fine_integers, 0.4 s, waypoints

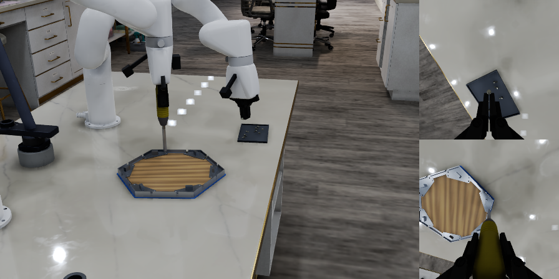R 367 110 188, 0 0 -100, -42 91 0, 34. L 582 280 98, 11 -7 -99, -91 41 -12, 2. Camera 814 -1153 620, -22 89 -39, 97 23 -2
36708,11016,18757,6722,-30655,-2,3404,58170,27965,9764,-16740,25900,-1768,178

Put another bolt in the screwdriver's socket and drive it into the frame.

36688,11001,18659,6631,-30702,7,34,48985,26927,9540,-21470,26116,-8420,48
